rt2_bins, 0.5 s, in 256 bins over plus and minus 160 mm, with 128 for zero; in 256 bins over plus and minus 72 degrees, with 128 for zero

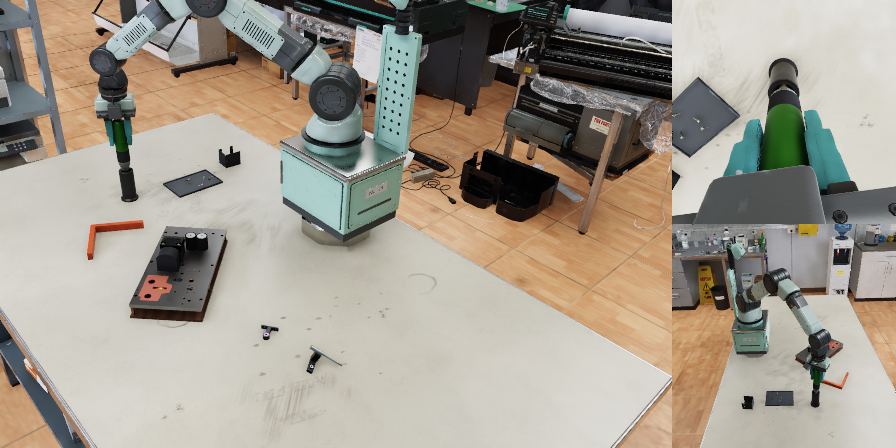R 366 -475 185, 0 0 -100, 87 -50 0, 34. Camera 1001 1020 933, -59 -60 -54, -74 68 5

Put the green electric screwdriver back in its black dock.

0 128 127 120 128 128 128 255
